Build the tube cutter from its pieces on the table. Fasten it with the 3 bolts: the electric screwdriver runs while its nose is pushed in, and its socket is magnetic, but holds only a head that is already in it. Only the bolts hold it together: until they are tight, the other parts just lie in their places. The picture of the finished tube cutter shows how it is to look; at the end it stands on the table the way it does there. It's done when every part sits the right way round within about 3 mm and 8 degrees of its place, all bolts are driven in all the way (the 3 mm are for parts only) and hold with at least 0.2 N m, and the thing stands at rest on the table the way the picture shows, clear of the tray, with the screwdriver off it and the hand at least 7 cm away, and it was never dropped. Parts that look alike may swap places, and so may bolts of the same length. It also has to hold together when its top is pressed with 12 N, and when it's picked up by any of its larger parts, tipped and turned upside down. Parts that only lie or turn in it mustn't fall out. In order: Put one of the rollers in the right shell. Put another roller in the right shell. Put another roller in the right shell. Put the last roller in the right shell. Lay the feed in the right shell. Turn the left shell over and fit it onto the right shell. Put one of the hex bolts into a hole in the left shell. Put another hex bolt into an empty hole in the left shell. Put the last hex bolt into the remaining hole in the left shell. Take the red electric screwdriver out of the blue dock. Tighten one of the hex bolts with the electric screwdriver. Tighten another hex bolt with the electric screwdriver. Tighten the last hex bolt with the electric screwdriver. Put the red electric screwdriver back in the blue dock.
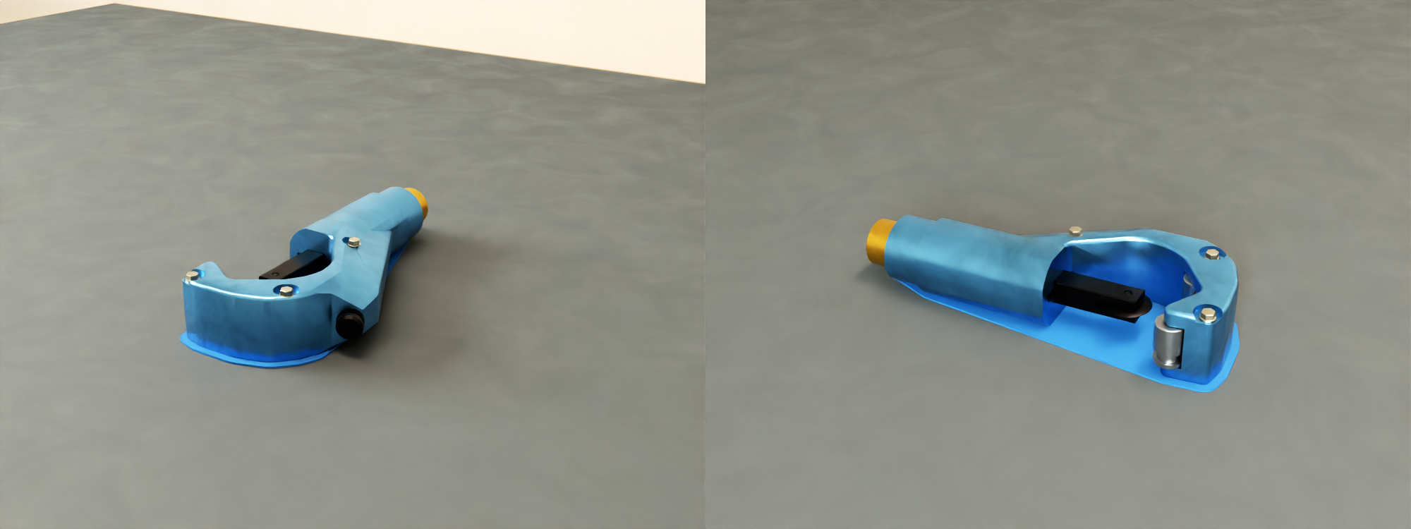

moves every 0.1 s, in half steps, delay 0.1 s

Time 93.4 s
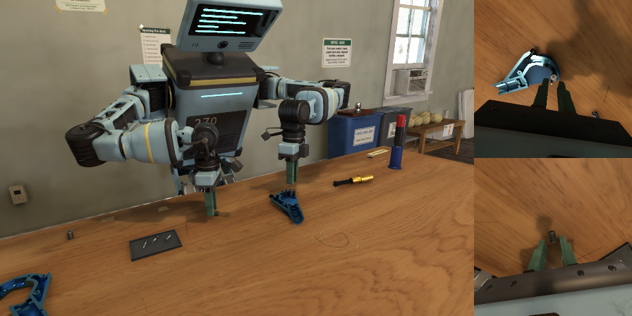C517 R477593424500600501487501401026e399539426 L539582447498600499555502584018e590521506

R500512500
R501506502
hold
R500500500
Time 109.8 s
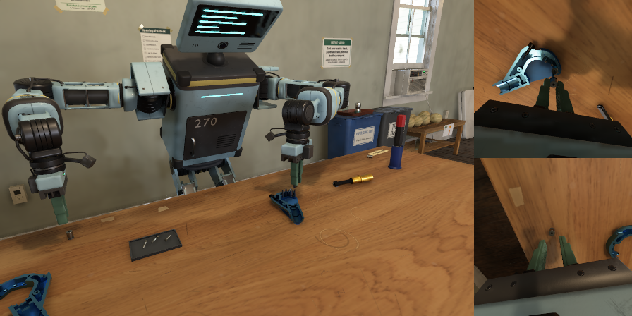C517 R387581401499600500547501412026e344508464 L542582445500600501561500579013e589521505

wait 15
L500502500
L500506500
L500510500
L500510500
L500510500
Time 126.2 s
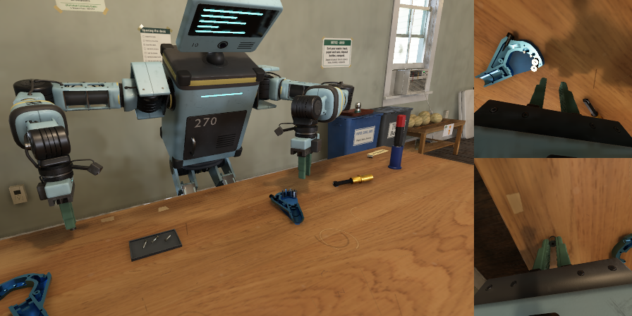C517 R390586403500600500547500412013e345509463 L552579454500600500561500579026e598524516

R594470524500502500500 L571492572502498499500
R601474528 L567496569
R599478529 L564496566502498499500
R601478528e544556449 L568496566500498500500e527484590
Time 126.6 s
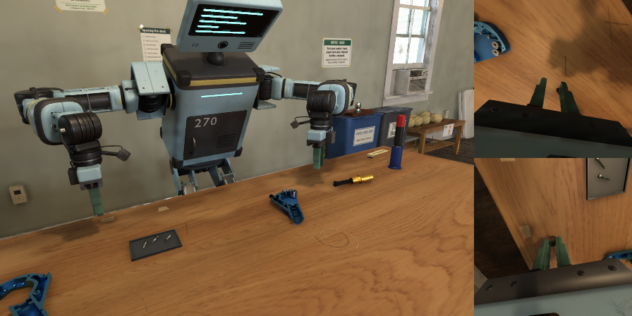C517 R409579408499600500546500411013e348517457 L567577470500600500560499580026e607522535

R604478530500502500500 L575496569500498500500
R605482534 L580498572
R602488539 L578502572502498499500
R598490533 L570502568500496500500
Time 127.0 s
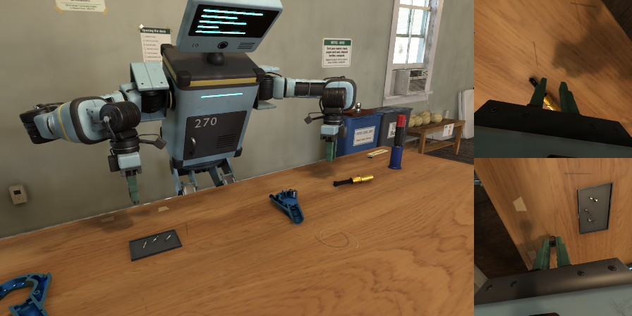C517 R430575415499600500545500411013e360529445 L583577485500600500559500581026e612520556

R595490528502502499500e581530449 L563502564
R594492526e581506449 L566504567502498499500
R594496526e582494453 L573506571502498499500
R597498527e585490456 L580508572
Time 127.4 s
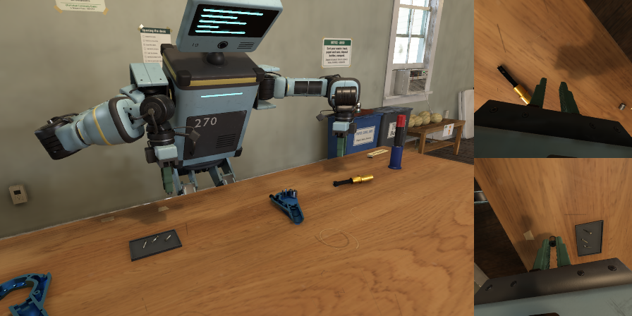C517 R451573422499600501544501410013e377536434 L598577499500600500557499582026e612518574

R599498527e588484459 L579506568500498500500
R599500529499502498500e594486466 L575510562
R598500533e596484472 L573510561499498498500
R598502531e596482478 L572512565499498498500
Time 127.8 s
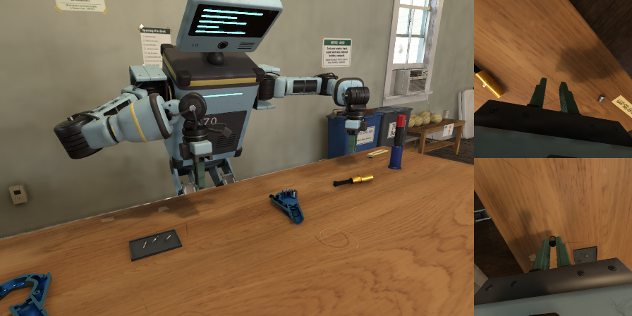C517 R473572428499600500544501410013e397533425 L614579514500600501556499583026e608516590

R599504529500502500500 L575512571500496500500
R599508529 L575512571
R600514531 L573512571
R598514531 L564512561501498498500
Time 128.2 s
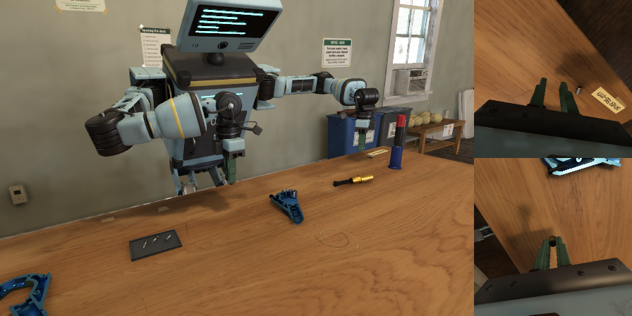C517 R494573434499600500542501409013e419532422 L630582529500600500554500584026e604514600

R596514532 L555510549
R591516531499502498500e589500521 L539506535
R591518531 L525504524
R586522528 L513502511
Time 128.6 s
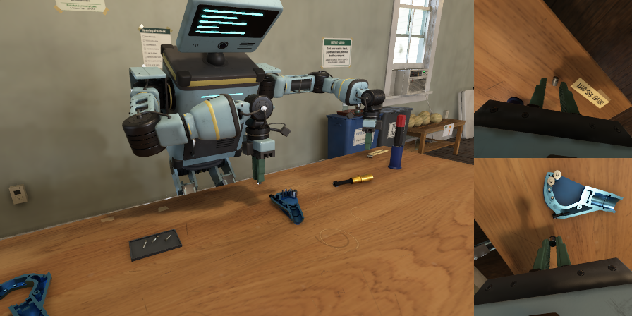C517 R515577441499600501542501409013e440533426 L642584540501600501554499584026e602513603

R579526524
R556520516 L500500500
R536512509
R518506503
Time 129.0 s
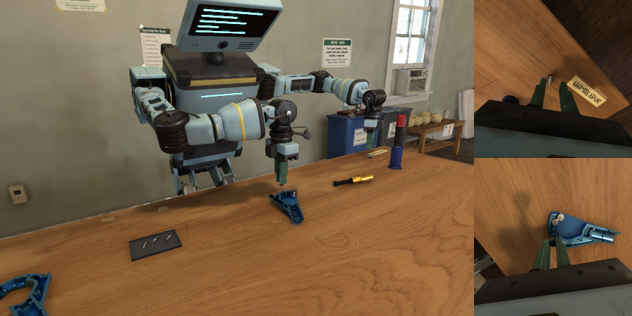C517 R531581446499600500542501409013e456534432 L644584541501600501554499584026e602513603

hold
hold
hold
hold
hold
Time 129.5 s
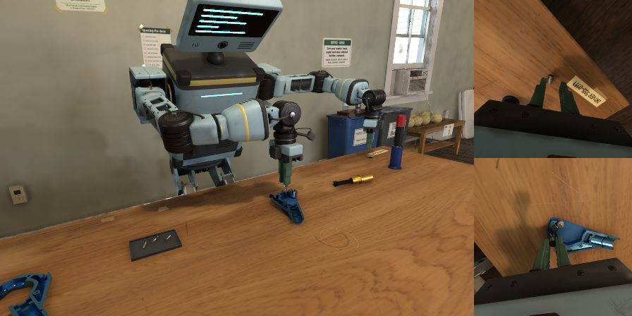C517 R533582447500600500542500409013e457535433 L644584541501600501554499584026e602513604

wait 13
R504502499
R504506499
R502510499
R500510500
